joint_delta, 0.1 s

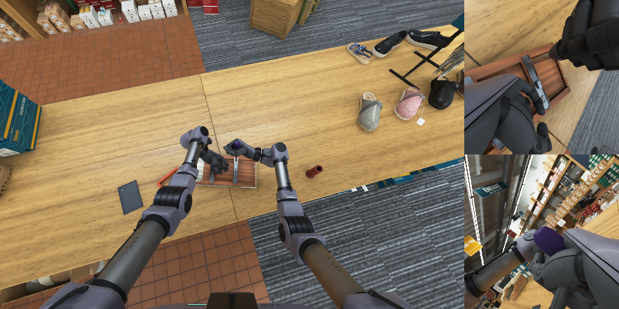R joints 19 -4 64 94 -79 -12, 481 37 973, -45 89 6, 89 44 11, 0, tips 35 64 102, 21 39 66, 5 38 66, -11 34 62, -26 31 59. L joints 36 -8 38 36 -101 9, 423 40 858, -88 -42 -21, -41 47 78, 3, tips 16 -33 108, 22 -60 109, 5 -44 74, -11 -40 66, -27 -37 60. Torso joints 558. Base. Head 0 69. Camera 216 0 1645, 36 0 -93, 0 -100 0

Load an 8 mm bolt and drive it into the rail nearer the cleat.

R503502487505497489500t500501499i498506493m503509491r502508492l500510488 L499500503500499501499t500500500i500501500m500500500r500500500l501500499 B500500500
